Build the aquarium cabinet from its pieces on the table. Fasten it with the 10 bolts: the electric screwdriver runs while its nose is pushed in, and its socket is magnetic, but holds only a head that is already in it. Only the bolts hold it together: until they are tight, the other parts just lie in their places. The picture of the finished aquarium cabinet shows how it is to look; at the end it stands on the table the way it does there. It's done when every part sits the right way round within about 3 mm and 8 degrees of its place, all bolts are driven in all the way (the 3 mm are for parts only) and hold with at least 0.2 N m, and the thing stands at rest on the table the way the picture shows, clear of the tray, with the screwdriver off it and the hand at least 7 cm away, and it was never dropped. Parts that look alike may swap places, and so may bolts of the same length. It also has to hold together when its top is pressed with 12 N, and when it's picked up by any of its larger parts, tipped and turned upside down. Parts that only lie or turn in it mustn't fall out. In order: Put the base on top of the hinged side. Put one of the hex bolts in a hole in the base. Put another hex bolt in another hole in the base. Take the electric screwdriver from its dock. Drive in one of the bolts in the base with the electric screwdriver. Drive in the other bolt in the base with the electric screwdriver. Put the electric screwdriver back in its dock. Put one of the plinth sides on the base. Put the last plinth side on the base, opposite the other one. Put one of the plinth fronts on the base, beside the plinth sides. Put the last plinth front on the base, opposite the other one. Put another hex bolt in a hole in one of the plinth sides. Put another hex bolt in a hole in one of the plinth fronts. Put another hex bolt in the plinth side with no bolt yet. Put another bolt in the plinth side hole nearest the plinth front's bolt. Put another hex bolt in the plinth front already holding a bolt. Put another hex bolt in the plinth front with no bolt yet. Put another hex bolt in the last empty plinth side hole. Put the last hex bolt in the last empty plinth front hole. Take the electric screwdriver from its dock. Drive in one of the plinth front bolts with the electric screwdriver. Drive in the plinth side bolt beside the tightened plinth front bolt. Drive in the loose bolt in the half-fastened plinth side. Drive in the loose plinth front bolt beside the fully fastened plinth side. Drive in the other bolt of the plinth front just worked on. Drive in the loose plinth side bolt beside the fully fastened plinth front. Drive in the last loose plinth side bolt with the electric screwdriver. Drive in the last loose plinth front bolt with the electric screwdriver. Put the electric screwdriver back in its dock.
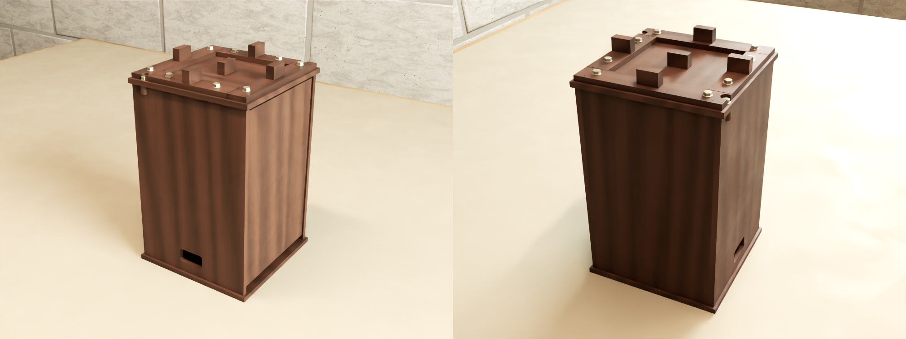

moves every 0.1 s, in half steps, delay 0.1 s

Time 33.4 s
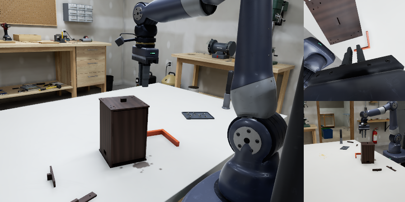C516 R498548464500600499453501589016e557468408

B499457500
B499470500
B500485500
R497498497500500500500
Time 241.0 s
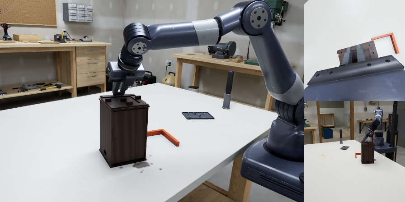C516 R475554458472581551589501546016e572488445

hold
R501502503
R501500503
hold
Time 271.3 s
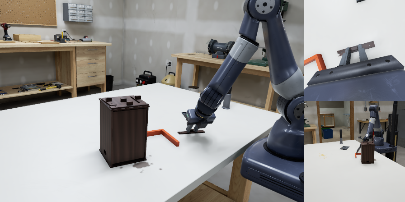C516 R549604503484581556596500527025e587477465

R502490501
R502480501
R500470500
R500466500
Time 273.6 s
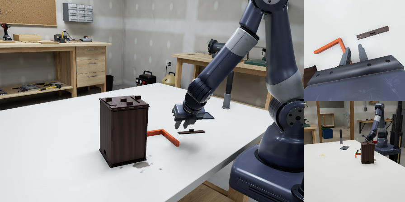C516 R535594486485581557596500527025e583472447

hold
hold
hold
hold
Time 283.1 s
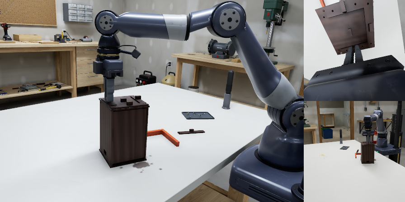C516 R470556440501600498552497414007e554490442

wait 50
R502498501501504503500
R502496501503508503500
R500496500504508502500
R500496500502506501500
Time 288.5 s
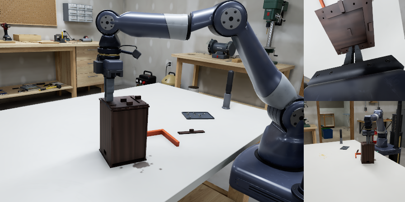C516 R470556440500600499548499413006e554490441

R501500498
hold
R503502499
R502502501
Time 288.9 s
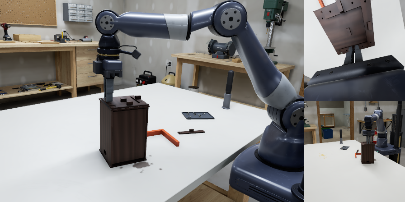C516 R469556440500600499547500412006e554490441

hold
R502502501
hold
R502498501
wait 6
R502498501500500500515
R502498501500500500509
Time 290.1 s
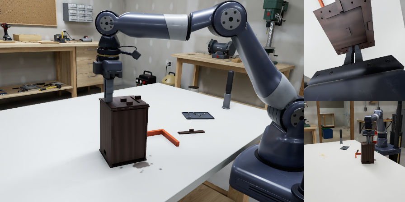C516 R469556440500600499547500412006e554490441

hold
hold
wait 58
R503490499
R504482500
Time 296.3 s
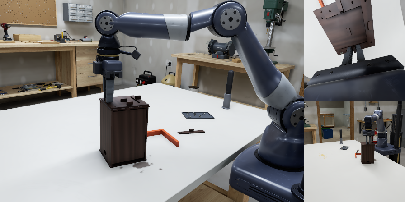C516 R469556440500600500547500412015e554490441

R504472500
R507468503
R528466521
R554466541500502500506
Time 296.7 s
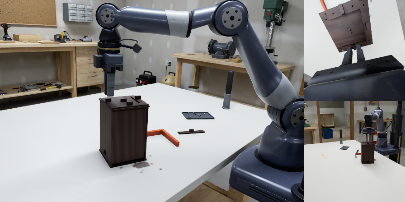C516 R471551441500600500547500412015e555489441

R570474553500504500500
R579486559500504500500
R582500562500504500500
R582508562500506500500
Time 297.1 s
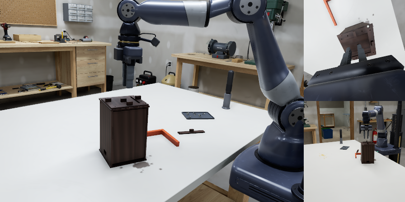C516 R485547452500600499545500410021e568479445

R581516564500506500500
R580524562501506498500
R576534560501506498500
R572542560502506501500
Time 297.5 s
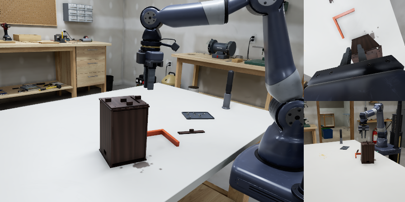C516 R502551466500600499540499409021e582473448

R573552558502506501500
R570556553501506498500
R568558550501506498500
R567560552500506500500
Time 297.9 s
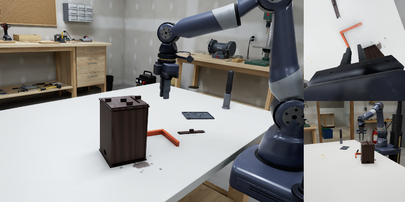C516 R517563478500600500536500407021e589470451

R565560551500506500500
R563560550502506501500
R563562550503506499500
R565564551501506498500
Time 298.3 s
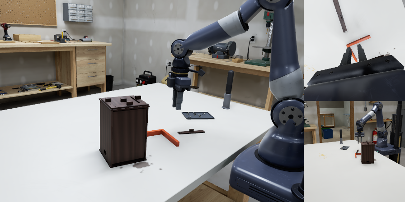C516 R531576489499600500532500405021e592470454

R562564547500504500500
R563564545500504500500
R553558539
R541550531503502499500
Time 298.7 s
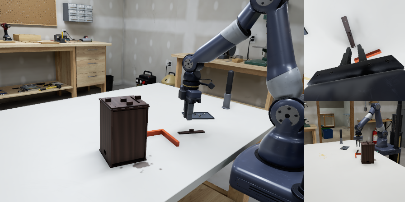C516 R544591499500600499529499404021e591471461

R529542519502502501500
R517530512
R510518507
hold
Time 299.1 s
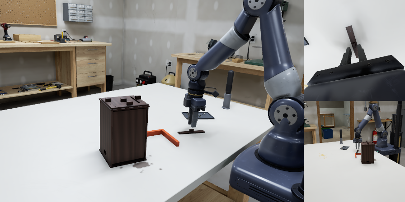C516 R550599503499600500528500404021e589474467

hold
hold
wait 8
R501504498
R501510498501502498500
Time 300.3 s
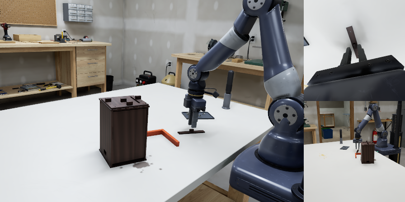C516 R550599503500600500528500404021e588474467

R501518498
R501522498
R501520498
R501516498
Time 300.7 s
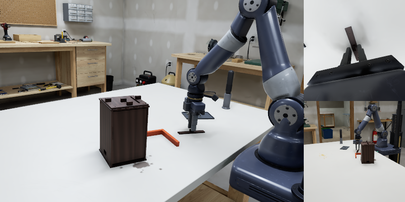C516 R550603502501600500527500404021e586475469

R500510500500500500478
hold
hold
hold
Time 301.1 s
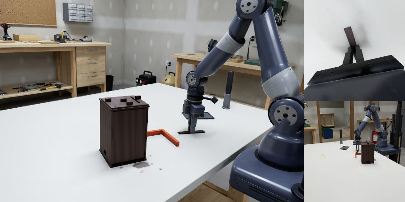C516 R550605502501600500527500404008e584476470

hold
hold
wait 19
R500486500
R496470498
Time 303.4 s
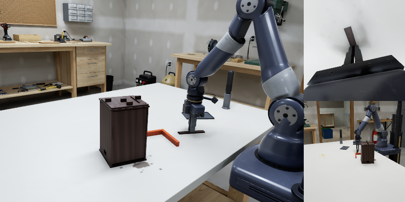C516 R550605502501600500527500404006e584476470

R484452491
R472436485500498500500
R461424478500496500500
R457420474498496499500
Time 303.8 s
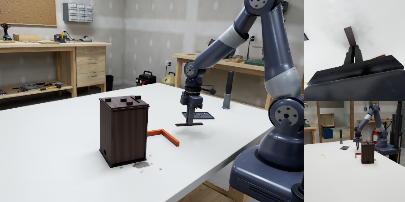C516 R545593500501600501528500404006e588473465

R456418472498496499500
R453416468500494500500
R451416467500494500500
R450420469498494499500
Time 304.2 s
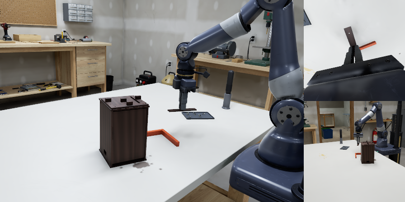C516 R535575494501600501532501405006e593470456

R448422468497494501500
R449426467499494502500
R446428465500494500500
R440432462500494500500
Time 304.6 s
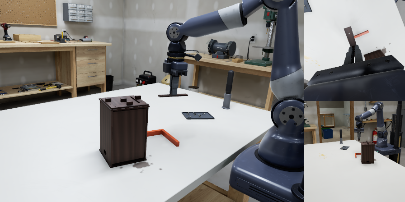C516 R524559487501600501536500407006e594469452

R432440461500494500500
R426450459500494500500
R423466457500494500500
R418478453499494502500
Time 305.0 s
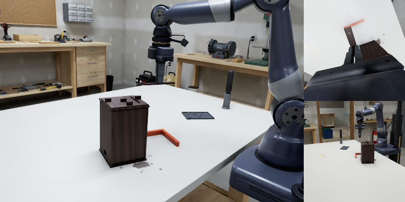C516 R508546478501600501540500408006e587471451

R420490449499494502500
R419502446
R419512451500496500500
R421520456500494500500
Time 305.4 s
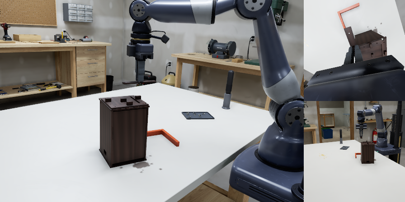C516 R490545467501600501543500410006e574476450

R434522462
R447524468499498502500
R466524478
R483522488
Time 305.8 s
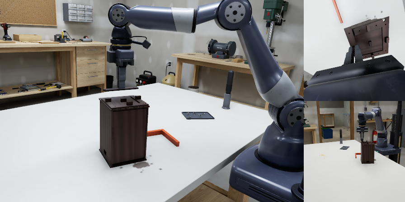C516 R476551459501600501546500411006e560485448

R495514496
R501504498
hold
R502498501
hold
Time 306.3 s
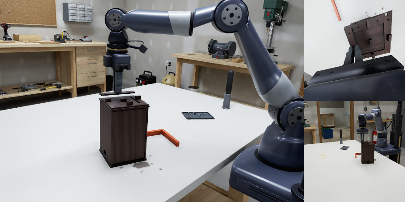C516 R474553458501600501546500411006e558487448

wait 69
R503500499
R504504500499498502500
R504506500
R504506500
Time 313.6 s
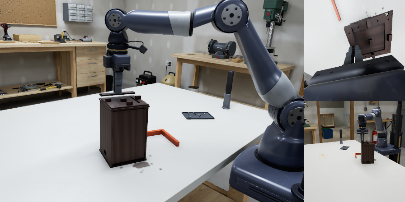C516 R474554458501600501546500411006e558487448

R503506499
R503506499
R503504499
R504502500
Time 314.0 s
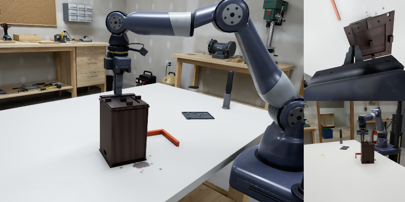C516 R475555458500600501546500411006e558487448

R504502500
hold
R502502501
hold
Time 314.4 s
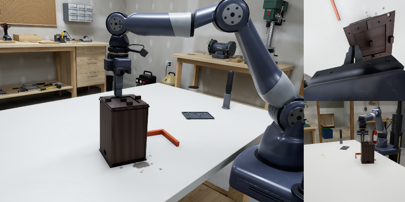C516 R475556457500600501546500411006e558486448

R503504499
hold
R502498501
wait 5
R502498501500500500514
R502498501500500500509
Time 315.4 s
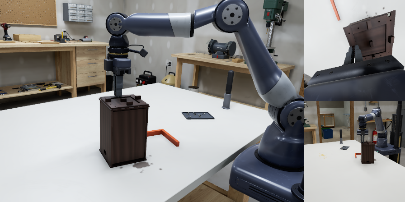C516 R475556457500600501546500411006e558487448

hold
hold
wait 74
R503494499
R503486499
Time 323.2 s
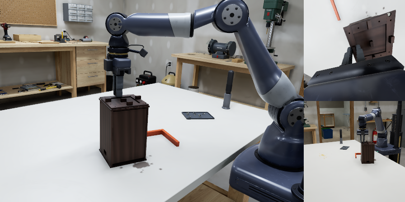C516 R475556457501600501546500411015e558487448

R504476502
R504470502
R512468516499500502500
R533472543498498505500
